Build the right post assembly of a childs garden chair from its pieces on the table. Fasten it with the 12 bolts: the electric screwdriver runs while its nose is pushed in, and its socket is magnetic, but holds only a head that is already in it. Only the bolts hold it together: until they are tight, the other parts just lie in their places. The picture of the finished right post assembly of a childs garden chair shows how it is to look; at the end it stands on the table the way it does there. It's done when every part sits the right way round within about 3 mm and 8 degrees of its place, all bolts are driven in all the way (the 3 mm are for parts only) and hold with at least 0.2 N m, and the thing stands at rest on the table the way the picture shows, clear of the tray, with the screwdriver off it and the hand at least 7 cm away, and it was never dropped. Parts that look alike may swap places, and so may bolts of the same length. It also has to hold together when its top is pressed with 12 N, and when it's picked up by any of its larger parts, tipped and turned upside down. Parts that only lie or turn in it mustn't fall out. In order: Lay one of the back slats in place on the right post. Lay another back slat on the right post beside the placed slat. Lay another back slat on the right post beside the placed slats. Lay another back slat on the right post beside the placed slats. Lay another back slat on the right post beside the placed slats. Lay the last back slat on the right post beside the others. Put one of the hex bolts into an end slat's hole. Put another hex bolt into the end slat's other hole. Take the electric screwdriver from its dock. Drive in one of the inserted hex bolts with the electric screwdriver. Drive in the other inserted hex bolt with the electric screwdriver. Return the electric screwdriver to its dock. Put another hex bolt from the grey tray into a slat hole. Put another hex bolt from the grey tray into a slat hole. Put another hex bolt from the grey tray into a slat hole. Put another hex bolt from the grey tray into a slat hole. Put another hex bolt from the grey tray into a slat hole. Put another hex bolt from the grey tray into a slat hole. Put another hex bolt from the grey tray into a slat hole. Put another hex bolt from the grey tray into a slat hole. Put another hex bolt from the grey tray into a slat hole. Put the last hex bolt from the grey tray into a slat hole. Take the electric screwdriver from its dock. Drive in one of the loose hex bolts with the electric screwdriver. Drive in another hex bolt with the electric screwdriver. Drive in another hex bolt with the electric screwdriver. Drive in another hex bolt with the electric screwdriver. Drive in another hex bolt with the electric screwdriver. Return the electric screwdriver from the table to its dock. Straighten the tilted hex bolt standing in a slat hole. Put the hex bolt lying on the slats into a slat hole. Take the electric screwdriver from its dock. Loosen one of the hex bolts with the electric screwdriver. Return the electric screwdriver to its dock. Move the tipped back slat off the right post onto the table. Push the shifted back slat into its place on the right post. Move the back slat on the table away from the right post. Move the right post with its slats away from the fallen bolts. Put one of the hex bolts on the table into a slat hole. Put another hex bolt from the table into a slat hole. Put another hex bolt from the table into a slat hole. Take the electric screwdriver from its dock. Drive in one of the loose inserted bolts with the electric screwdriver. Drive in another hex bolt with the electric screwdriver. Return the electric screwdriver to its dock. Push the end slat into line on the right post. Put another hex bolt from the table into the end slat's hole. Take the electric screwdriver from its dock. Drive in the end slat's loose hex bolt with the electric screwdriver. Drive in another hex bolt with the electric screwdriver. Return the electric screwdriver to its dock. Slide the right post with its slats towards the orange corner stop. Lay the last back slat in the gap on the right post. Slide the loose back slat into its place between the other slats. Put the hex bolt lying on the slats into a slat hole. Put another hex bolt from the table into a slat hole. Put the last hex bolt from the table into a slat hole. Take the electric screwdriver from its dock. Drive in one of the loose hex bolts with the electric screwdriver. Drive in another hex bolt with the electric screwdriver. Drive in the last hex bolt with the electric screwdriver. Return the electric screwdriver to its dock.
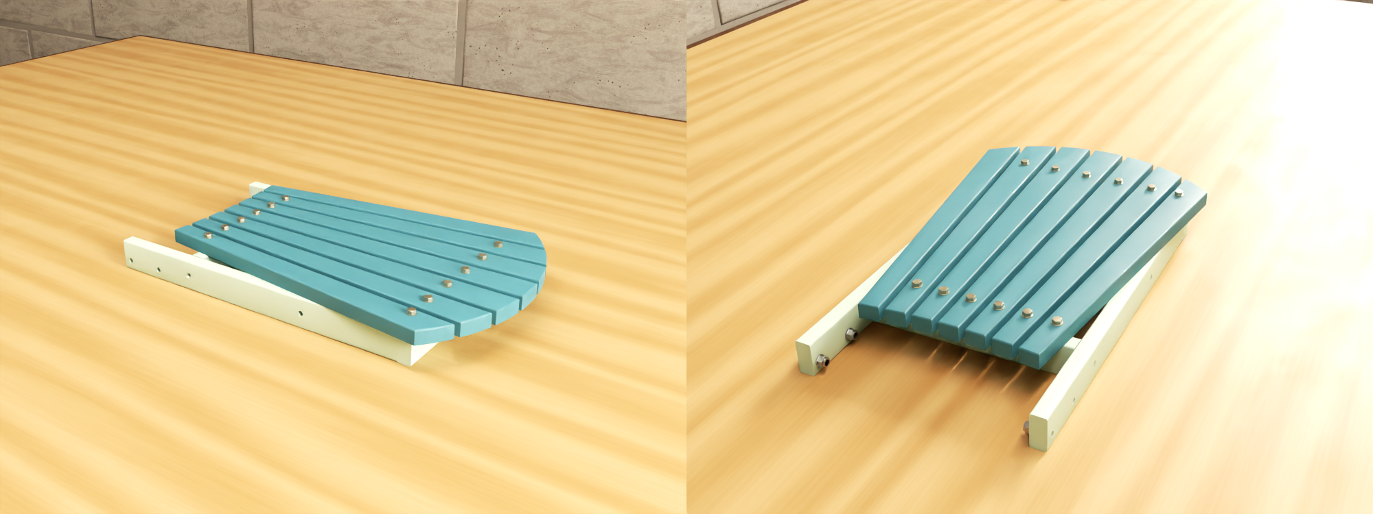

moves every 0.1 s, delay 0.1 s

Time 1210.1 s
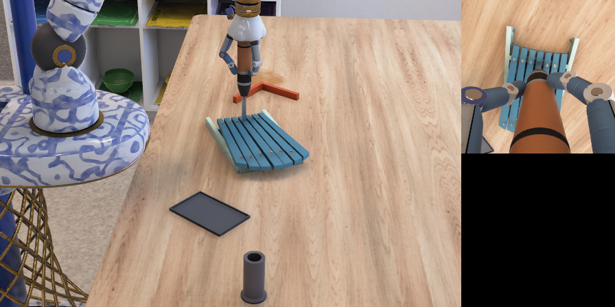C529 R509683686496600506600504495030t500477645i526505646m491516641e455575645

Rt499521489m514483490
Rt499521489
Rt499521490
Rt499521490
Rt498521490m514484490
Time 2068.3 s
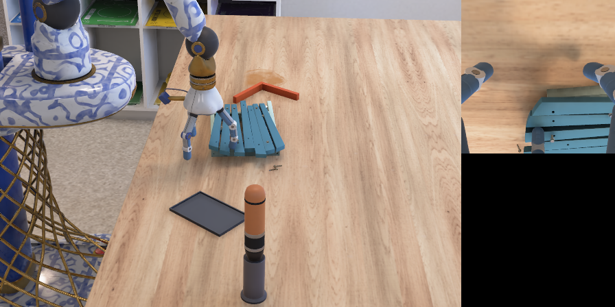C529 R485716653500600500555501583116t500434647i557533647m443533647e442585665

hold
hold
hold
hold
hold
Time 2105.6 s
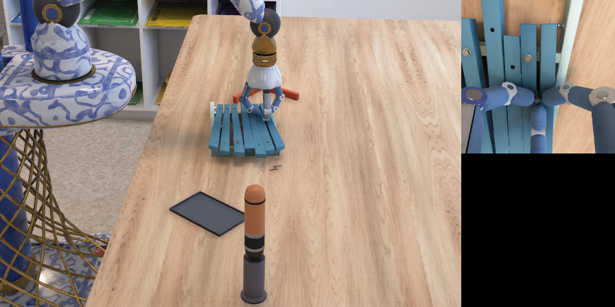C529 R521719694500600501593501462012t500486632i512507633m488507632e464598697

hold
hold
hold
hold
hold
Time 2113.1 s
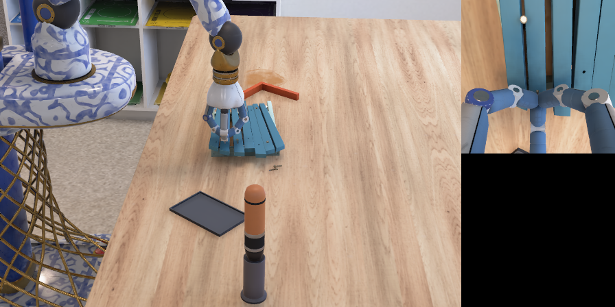C529 R497714657499600501584501446000t500492632i507504633m493504633e452588679

hold
hold
hold
R500501500
hold
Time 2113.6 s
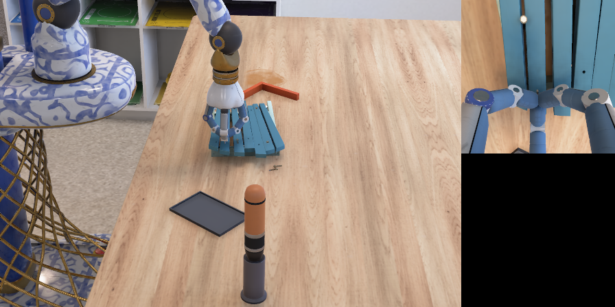C529 R497714657499600501584501446000t500492632i507504633m493504633e453588679

R500502500
R500503500
R500503500
R500502500
R500502500
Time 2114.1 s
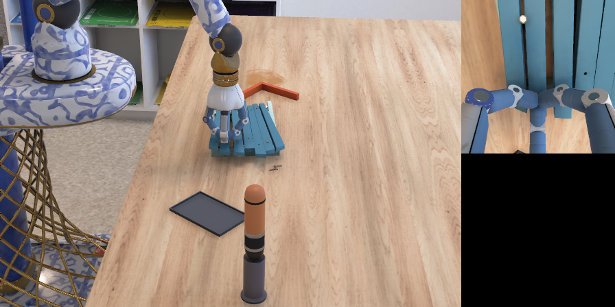C529 R497716657499600501584501446000t500492632i507504633m493504633e453588679

R500503500
hold
R500501500
R500500500i494496495
hold
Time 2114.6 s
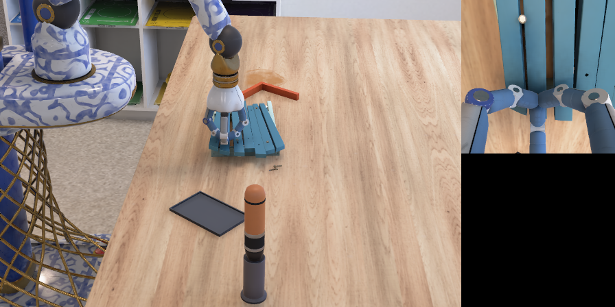C529 R497717657499600501584501446000t500492632i507504633m493504633e454589678

hold
hold
hold
hold
hold
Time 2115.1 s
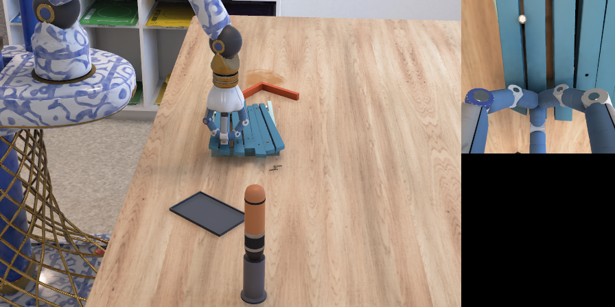C529 R497717657499600501584501446000t500492632i507504633m493504633e454589678

hold
Rt500503498i497498497m504498497
Rt500500501i499500500m501500500
Rt500499500i501500500m499500500
Rt500498500i502501500m498501500
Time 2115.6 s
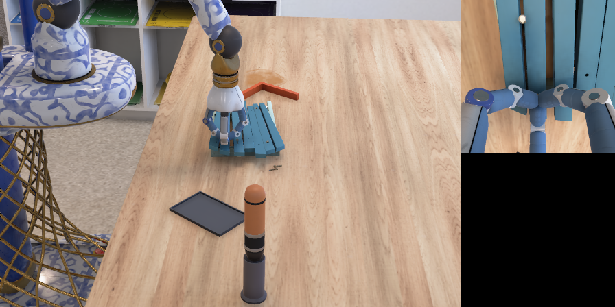C529 R497717657499600501584501446000t500492633i507504633m493504633e454589678

Rt500497500i503502500m497501500
Rt500496500i503502500m497502500
hold
hold
R500499500
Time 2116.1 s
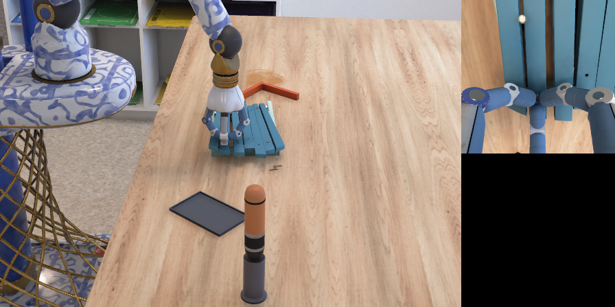C529 R497717657499600501584501446008t500487633i510506633m489505633e454589678

R500497500
R500493500
R500489500
R500490500
hold
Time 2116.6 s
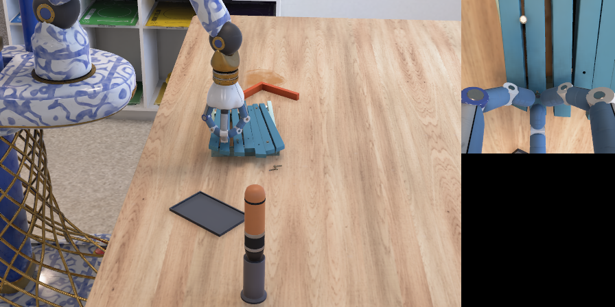C529 R497713657499600501584501446009t500487633i511506633m489506633e452587679

hold
hold
R500499500
hold
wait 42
R500498500
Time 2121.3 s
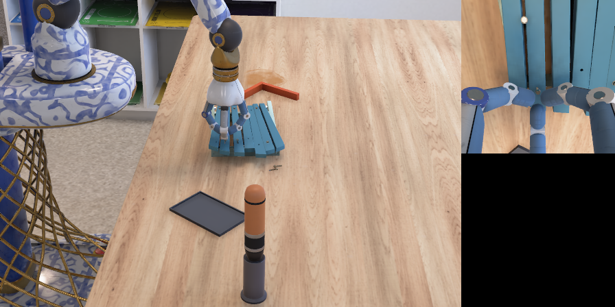C529 R497713657499600501584501446009t500487633i511506633m489506633e452587679

R500492500
R499486500
R499484500
R499485500
R500491500
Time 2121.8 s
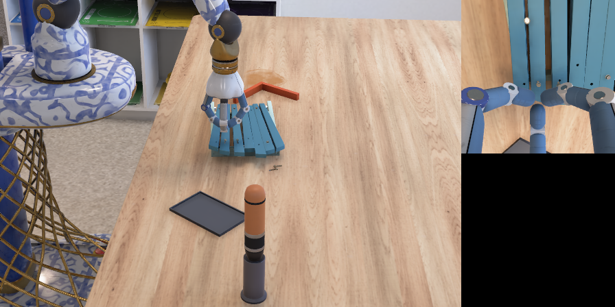C529 R497707657499600501584501446009t500487633i511506633m489506633e448583681

R500497500
hold
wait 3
Rt500499501i501501501m499501501
Rt500487509i512507509m489507509
Rt500463517i533519517m468519517
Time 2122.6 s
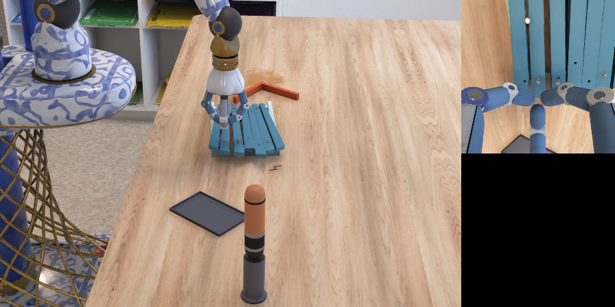C529 R497706657499600501584501446011t500486634i511506634m488506633e448583681

Rt500447514i548528514m452528514
Rt500449504i545526505m455526505
Rt500467497i529517497m470517497
Rt500483496i515509496m484509496
hold
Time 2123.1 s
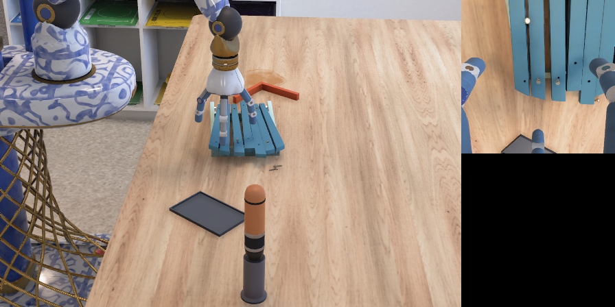C529 R497706657499600501584501446141t500420647i568539648m432539648e448583681

Rm497502499
Rt500499500
Rt500501501
R494500501500507500500t500507501i496498500m504498500
R485501502499519500500i496497500m505497500
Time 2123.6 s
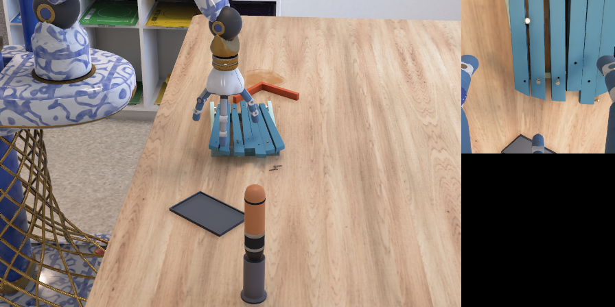C529 R497706657499600501582501443142t500420647i569540647m430540647e448583681

R478503503499528500500t500510500i492495500m508495500
R475503503500532499500t500503500i497498501m503498501
R478506503500527500500t500508502i488493503m512493503
R483509502500519500500t500517502i476486503m524486503
R491511501500510500500t500526501i465480500m535480500
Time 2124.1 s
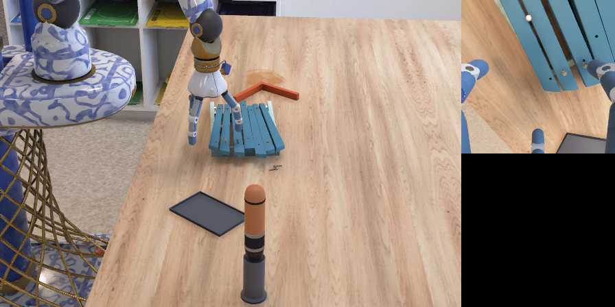C529 R486708658500600500550500413120t500431649i558534649m441534649e445580684

R496510500500504500500t500522499i471484497m529484497
R499507500t500519496i478487493m522487493
Rt500487498i521512498m479512498
R500501500t500480499i529516500m472516500
hold
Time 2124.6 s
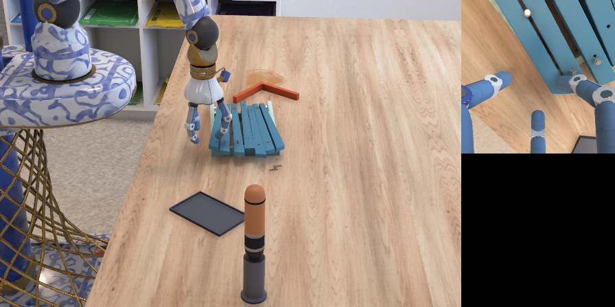C529 R485712658500600500545500410087t500444647i543525648m457525648e447582683

hold
hold
hold
Ri500501500m499501500
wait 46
R500501500
R500504500
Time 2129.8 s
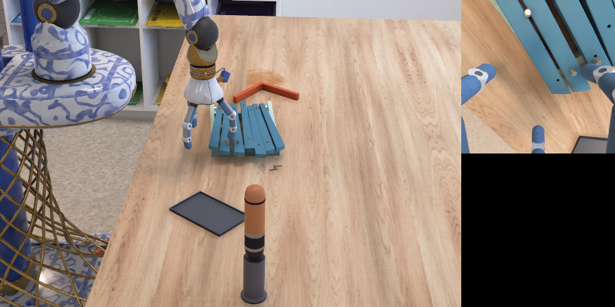C529 R485712658500600500545500411109t500437647i554532647m446531647e447582683

R500505500
R500505500
R500503500
R500503500
R500502500
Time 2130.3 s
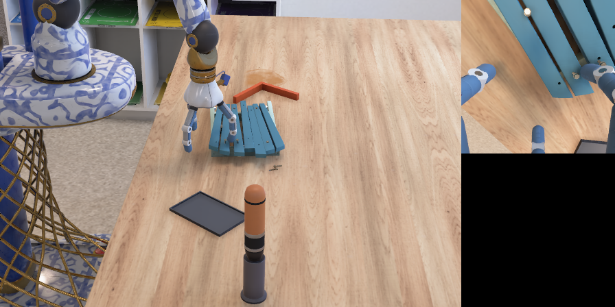C529 R485714658500600500545500411109t500437647i554532647m446531647e448583683

R500502500
hold
R500501500
R500501500
hold
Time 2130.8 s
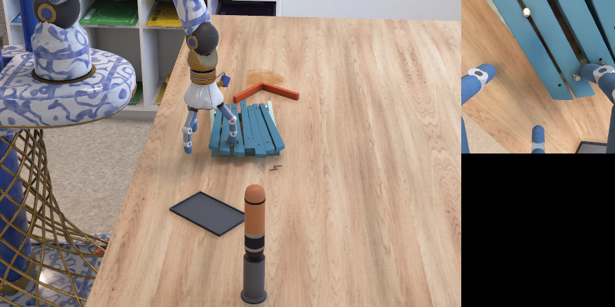C529 R485715658500600500545500411109t500437647i554532647m446531647e449583682

hold
hold
hold
hold
hold
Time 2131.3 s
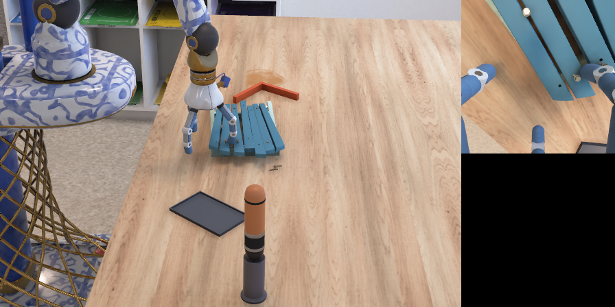C529 R485715658500600500545500411109t500437647i554532647m446531647e449583682

hold
hold
hold
hold
hold
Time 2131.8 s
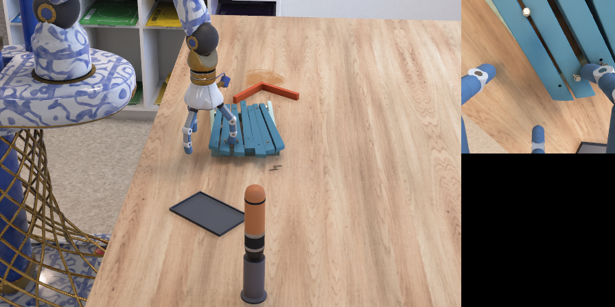C529 R485715658500600500545500411109t500437647i554532647m446531647e449583682

hold
hold
hold
hold
R499500500
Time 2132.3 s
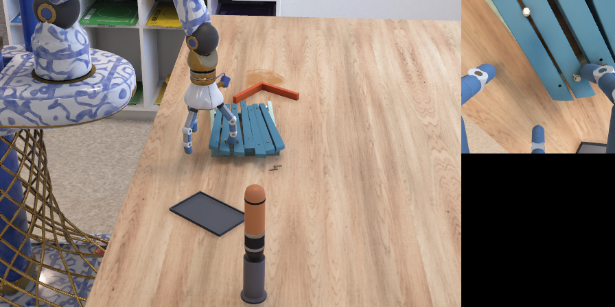C529 R485715658500600500545500411109t500437647i554532647m446531647e449583682

R498500500
hold
hold
hold
hold
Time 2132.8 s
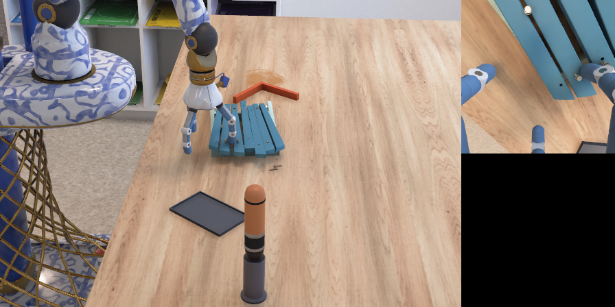C529 R484715658500600500545500411110t500437647i555532647m446531647e449583682

hold
hold
hold
hold
Ri500499500
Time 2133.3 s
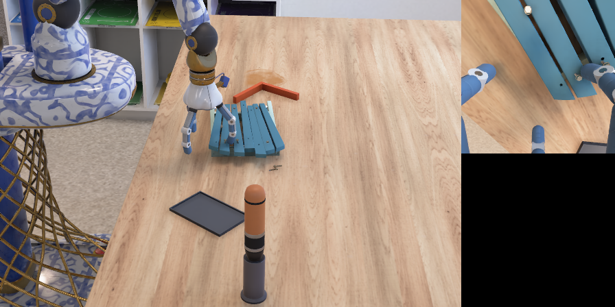C529 R484715658500600500545500411110t500437647i555532647m446531647e449583682

Ri500499499
hold
hold
hold
Ri500501501
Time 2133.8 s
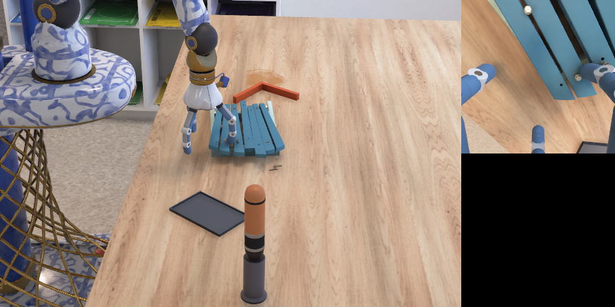C529 R484715658500600500545500411109t500437647i554531646m446531647e449583682

hold
hold
hold
hold
hold
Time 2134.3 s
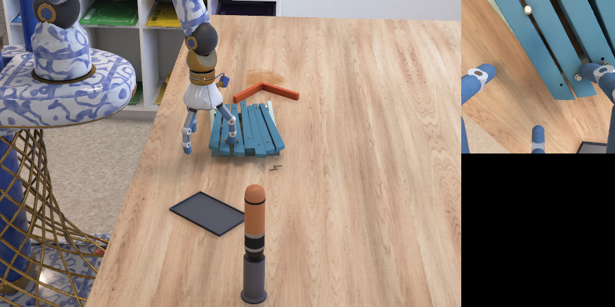C529 R484715658500600500545500411110t500437647i555532647m446531647e449583682

hold
hold
Ri500499500
hold
R499500500
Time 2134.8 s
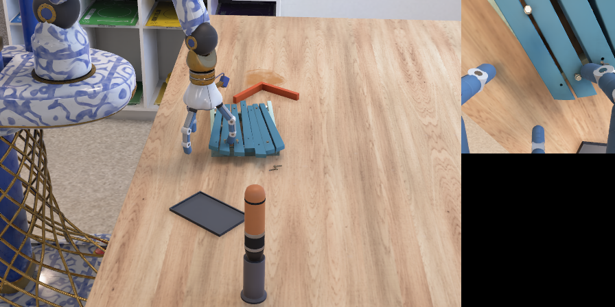C529 R484715658500600500545500411110t500437647i555531647m446531647e449583682

hold
R498500500
Ri499500500
hold
Ri498500500
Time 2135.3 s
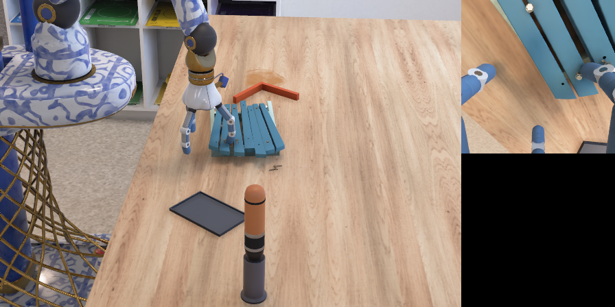C529 R484715658500600500545500411110t500437647i555531647m446531647e448583682

hold
hold
hold
hold
hold
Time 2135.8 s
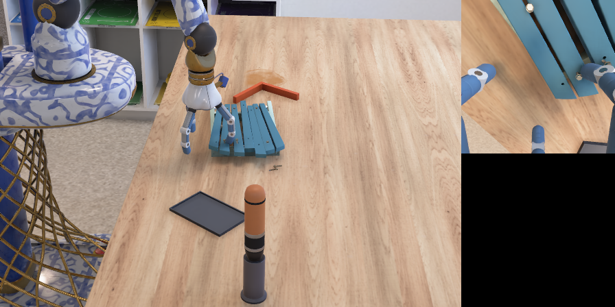C529 R484715658500600500545500411110t500437647i555532647m446531647e448583682

hold
hold
hold
hold
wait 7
R499500500
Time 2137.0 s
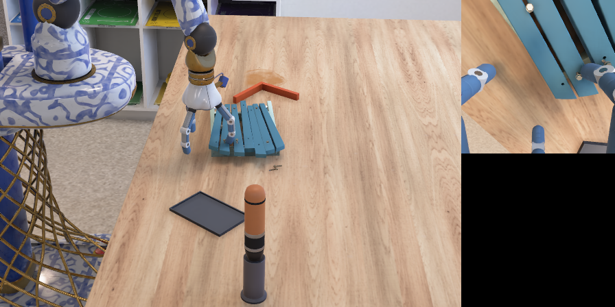C529 R484715658500600500545500411110t500437647i555532647m446531647e448583682

hold
R499500500i498499500
hold
hold
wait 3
Ri497499500
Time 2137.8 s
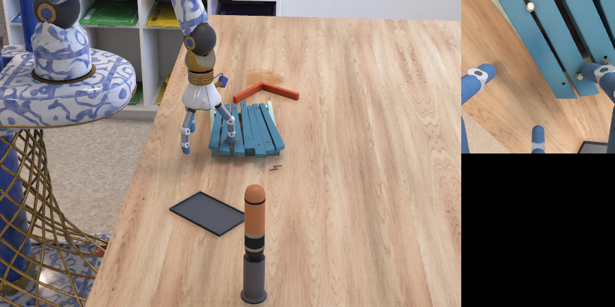C529 R483715658500600500545500411110t500437647i555532646m446531647e448583682

hold
hold
hold
hold
hold
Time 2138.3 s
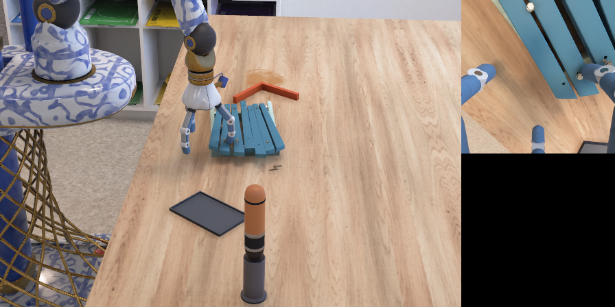C529 R483715658500600500545500411110t500437647i555532646m446531647e448583682

hold
hold
Ri497498501
hold
hold
R499500500
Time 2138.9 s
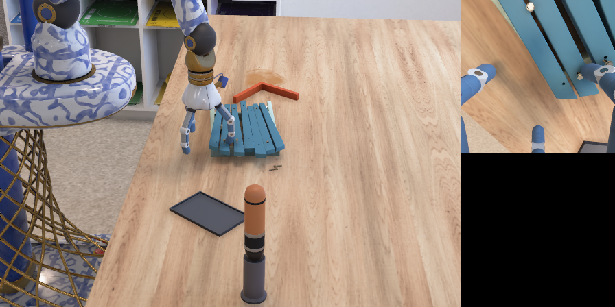C529 R483715658500600500545500411110t500437647i555532646m446531647e448583682

hold
R498500500
hold
hold
Ri495498501
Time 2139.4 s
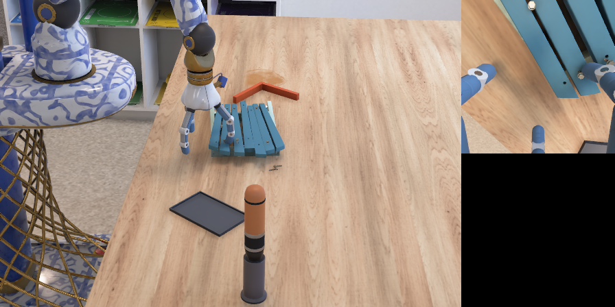C529 R483715658500600500545500411111t500437647i556532646m446531647e448583682

Ri495497501
hold
Ri494497501
hold
hold
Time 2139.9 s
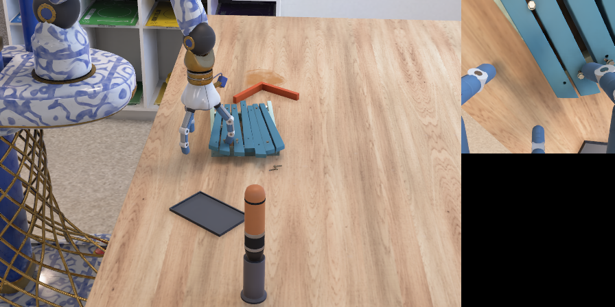C529 R483715658500600500545500411110t500437647i556532647m446531647e448583682

hold
Ri493497501
hold
Ri493496500
hold
